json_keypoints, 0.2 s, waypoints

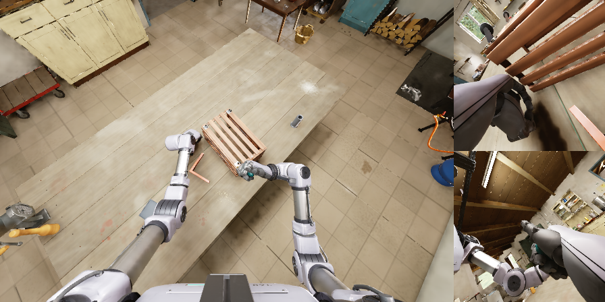R 299 -39 338, -65 76 4, 68 56 47, 0, tips 68 94 80, 21 32 66, 5 29 60, -10 27 56, -27 38 70. L 595 185 26, 4 6 -100, -85 53 0, 0, tips 16 -40 108, 21 -51 109, 5 -44 68, -12 -41 60, -27 -38 55. Base. Head 0 69. Camera 216 0 869, 36 0 -93, 0 -100 0
{"right": {"points": [376.9, -130.0, 333.6, 292.5, -44.1, 333.2, 306.2, -33.0, 342.6], "thumb": [67.8, 94.1, 79.8], "index": [20.7, 32.2, 66.1], "middle": [5.0, 29.3, 59.9], "ring": [-10.4, 27.3, 56.1], "little": [-26.9, 38.1, 69.7]}, "left": {"points": [590.7, 177.7, 146.1, 586.8, 190.6, 26.5, 603.7, 179.9, 26.4], "thumb": [15.5, -39.7, 107.9], "index": [21.2, -51.1, 109.3], "middle": [5.0, -43.6, 67.9], "ring": [-11.5, -40.9, 60.2], "little": [-27.3, -38.4, 54.9]}, "base": [0.0, 0.0, 0.000], "head": [-0.001, 1.202]}

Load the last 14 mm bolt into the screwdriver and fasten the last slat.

{"right": {"points": [377.3, -130.1, 334.6, 292.7, -44.4, 333.4, 306.7, -33.0, 343.1], "thumb": [64.2, 95.1, 79.6], "index": [20.6, 34.0, 64.0], "middle": [5.0, 32.8, 58.3], "ring": [-10.4, 29.5, 52.2], "little": [-27.0, 38.6, 66.5]}, "left": {"points": [590.9, 177.7, 146.2, 586.9, 190.6, 26.6, 603.9, 179.9, 26.5], "thumb": [16.3, -41.7, 107.0], "index": [21.3, -48.4, 108.1], "middle": [5.0, -43.6, 67.8], "ring": [-11.5, -41.0, 60.1], "little": [-27.3, -38.5, 54.9]}}
